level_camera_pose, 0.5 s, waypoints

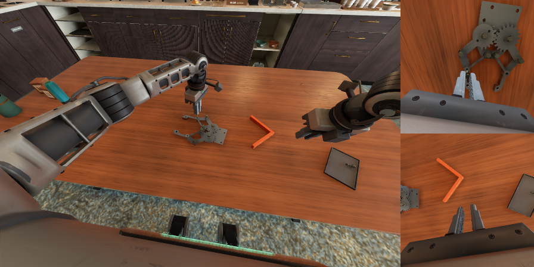R 324 332 253, 0 95 32, 99 3 -10, 17. L -14 414 456, 0 100 0, -46 0 -89, 10. Base. Head 8 52. Camera 1245, 0 79 61, 100 0 0
R581583313500595532599503490017 L497603364500600500454500411010 B500500500 E500500

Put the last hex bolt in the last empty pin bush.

R597585311512597520579503439017 L497605364500600500454500411000
